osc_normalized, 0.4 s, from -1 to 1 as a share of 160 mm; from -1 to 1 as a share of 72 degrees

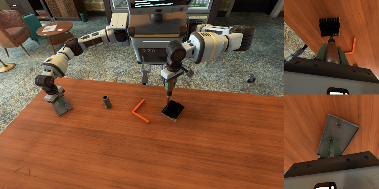R 496 -624 21, 0 0 -100, 99 -15 0, 12. L 478 89 205, 1 0 -100, 65 -76 1, 34. Base. Camera 997 17 717, -66 -11 -74, -10 99 -5

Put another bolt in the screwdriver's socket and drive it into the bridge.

[0.000, -0.001, -0.022, 0.000, 0.000, 0.000, 0.79, 0.000, 0.000, 0.000, 0.000, 0.000, 0.000, 1.00, 0.000, 0.000, 0.000]
